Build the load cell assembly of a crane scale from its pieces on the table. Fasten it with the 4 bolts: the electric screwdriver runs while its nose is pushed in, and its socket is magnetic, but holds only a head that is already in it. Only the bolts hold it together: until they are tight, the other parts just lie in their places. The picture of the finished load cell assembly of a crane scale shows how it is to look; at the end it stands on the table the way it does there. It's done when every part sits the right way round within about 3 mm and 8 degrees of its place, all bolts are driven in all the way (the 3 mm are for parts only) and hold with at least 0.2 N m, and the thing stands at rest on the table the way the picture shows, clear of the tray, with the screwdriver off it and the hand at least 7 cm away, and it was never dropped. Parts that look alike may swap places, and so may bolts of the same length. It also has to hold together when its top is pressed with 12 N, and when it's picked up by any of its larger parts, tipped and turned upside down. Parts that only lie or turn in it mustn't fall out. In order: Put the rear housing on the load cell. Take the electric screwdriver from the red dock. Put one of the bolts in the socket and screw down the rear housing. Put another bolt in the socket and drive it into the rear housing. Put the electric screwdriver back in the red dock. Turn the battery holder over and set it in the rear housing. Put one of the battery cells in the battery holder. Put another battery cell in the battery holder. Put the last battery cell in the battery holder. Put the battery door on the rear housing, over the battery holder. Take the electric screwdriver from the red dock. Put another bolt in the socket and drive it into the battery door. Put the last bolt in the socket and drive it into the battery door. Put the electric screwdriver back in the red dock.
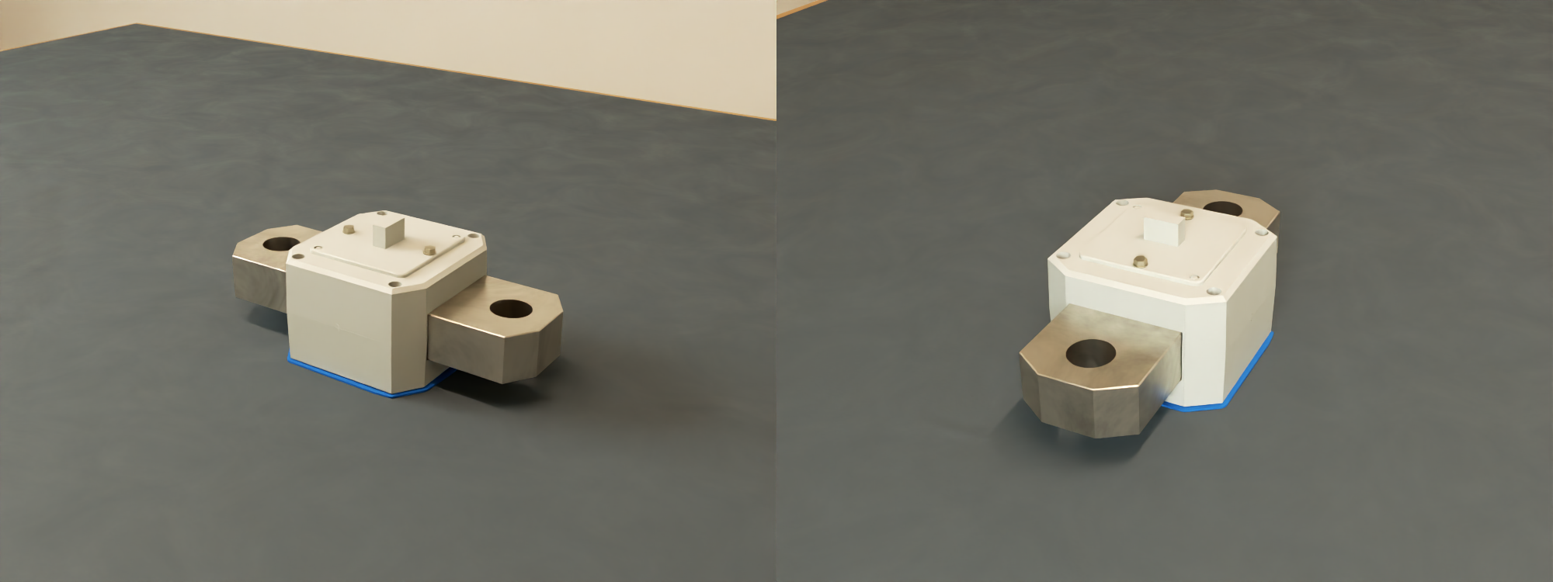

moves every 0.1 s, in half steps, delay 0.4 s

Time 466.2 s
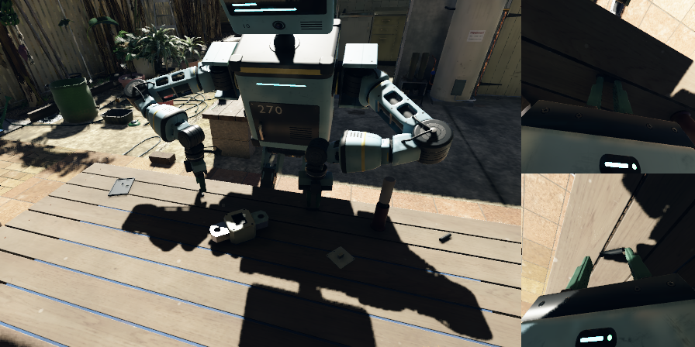C534 R434666483501600500542499409060e378589532 L540668452500600500599500489019e613597432

L500506500
L499506498
L498506494
L499506490
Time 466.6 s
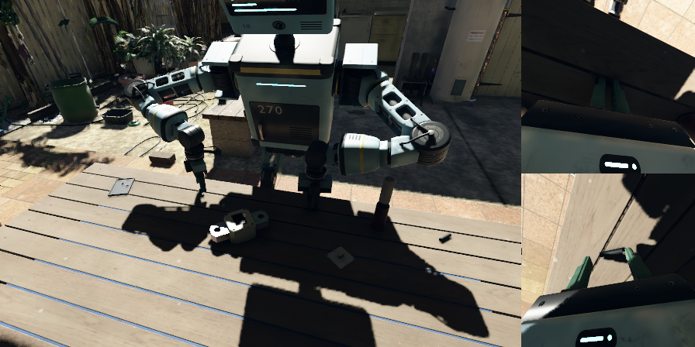C534 R435666483501600500542499409060e378589532 L540671453500600500599500485012e612598432

L499506488
L498506486
L499506488
L499506490
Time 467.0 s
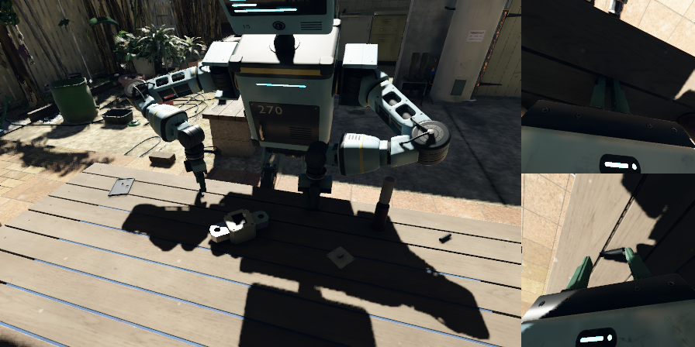C534 R435666483501600499542499409060e378589532 L540671452500600499599500485012e612598432

L500506492
hold
L500502500
L501498502500500500511
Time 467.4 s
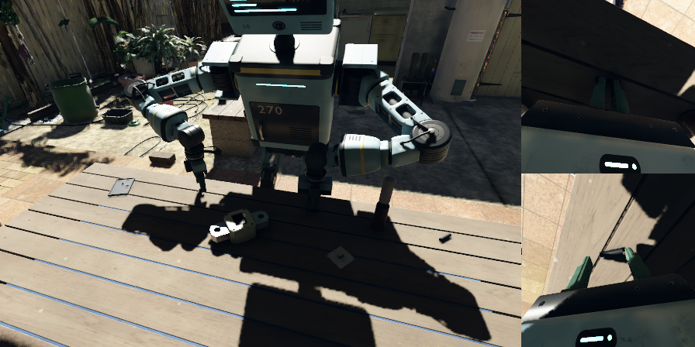C534 R434666483501600499542499409060e378589532 L539671450500600500599500485012e612597432

L503494512
L505490526500500500524
L507486544
L507486554500500500520
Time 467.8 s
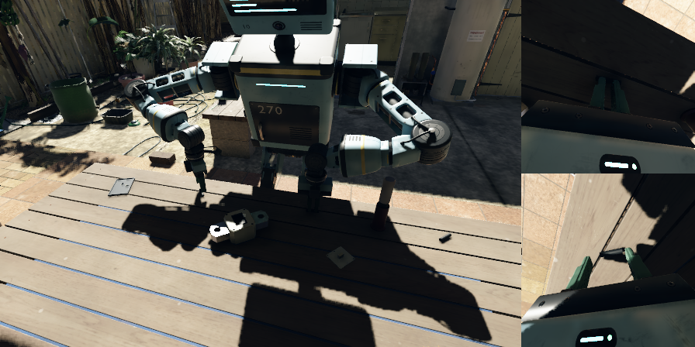C534 R434666483501600500542499409060e378589532 L539671449500600500599500485012e612597432

L507488552
L507490544
L505494526
hold
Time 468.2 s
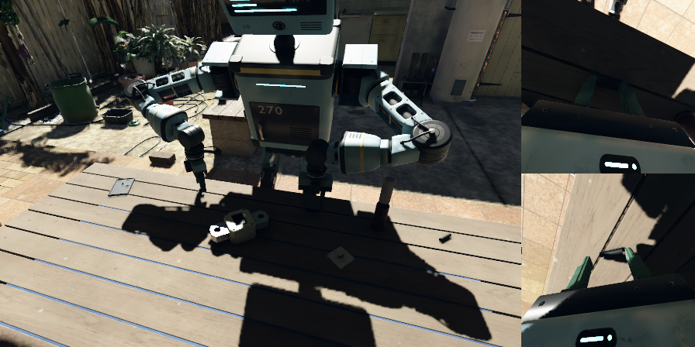C534 R435666483501600499542499409060e378589532 L540669454500600500599500485043e612597432

hold
hold
hold
hold
